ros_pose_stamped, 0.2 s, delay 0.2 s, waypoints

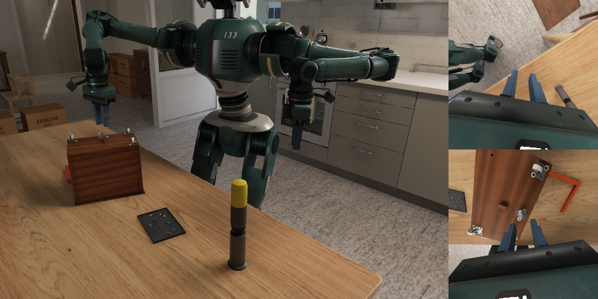R 453 -238 236, 0 0 -100, -2 -100 0, 30. L 279 381 231, 0 0 -100, 89 46 0, 24. Base. Camera 1150 683 577, -79 -49 -38, -53 85 1
right_pose: {position: {x: 0.4535, y: -0.2382, z: 0.2355}, orientation: {x: 1.000, y: -0.009, z: 0.002, w: 0.002}}
right_gripper: {position: 0.0301}
left_pose: {position: {x: 0.2788, y: 0.3811, z: 0.2312}, orientation: {x: -0.520, y: -0.854, z: 0.001, w: 0.000}}
left_gripper: {position: 0.0242}
base: {forward: 0.0000, left: 0.0000, turn_left: 0.000}

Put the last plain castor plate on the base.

right_pose: {position: {x: 0.4576, y: -0.2377, z: 0.2275}, orientation: {x: 1.000, y: -0.009, z: 0.003, w: 0.002}}
right_gripper: {position: 0.0282}
left_pose: {position: {x: 0.2788, y: 0.3811, z: 0.2312}, orientation: {x: -0.525, y: -0.851, z: 0.002, w: 0.004}}
base: {forward: -0.0003, left: 0.0003, turn_left: 0.001}
